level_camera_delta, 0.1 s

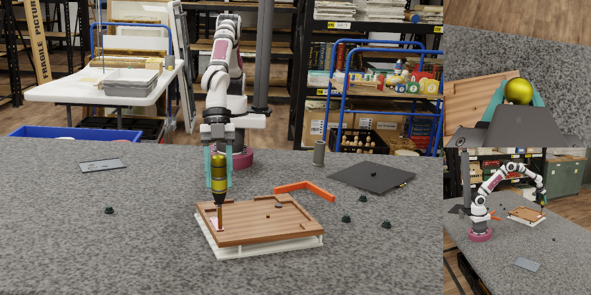R 10 438 1008, 7 89 -46, -100 5 -5, 36. Camera 608, 1 33 94, 100 -4 0

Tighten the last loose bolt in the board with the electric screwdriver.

R500502500500500500464
